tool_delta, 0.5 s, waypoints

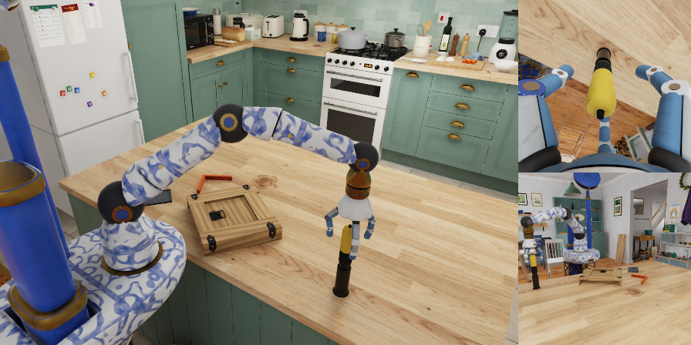R 245 670 816, -1 100 0, 82 0 -57, 99, tips 0 -58 147, 50 29 147, -50 29 147. Base. Camera 868, 0 49 87, 100 0 0

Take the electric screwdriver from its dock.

R500500529500500500501t500500500i500499500m500500500
